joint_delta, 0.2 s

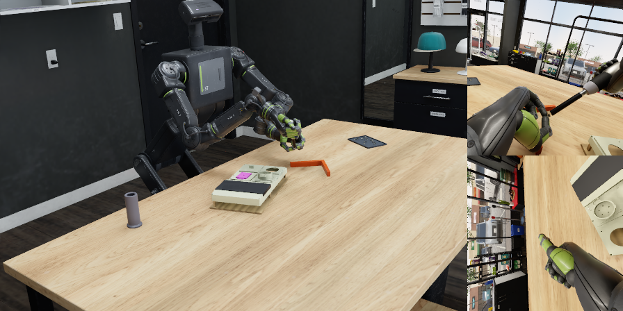R joints 42 14 -18 89 3 -60 150, 716 -194 219, 89 45 6, 36 -63 -69, 0, tips 66 95 80, 22 39 76, 5 34 72, -11 33 71, -29 43 75. L joints 52 7 -80 83 -24 -67 141, 603 -98 71, 64 -57 -52, -76 -58 -30, 0, tips 18 -38 106, 19 -51 107, 7 -44 67, -10 -41 60, -21 -40 54. Torso joints 338. Base. Camera 1712 -1724 731, -62 71 -32, 76 64 -6

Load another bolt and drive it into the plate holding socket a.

R502500500500502496499500t498501500i500502496m500503495r500501496l500500499 L509501493506509491501500t500499499i501502499m500500500r500500500l500500500
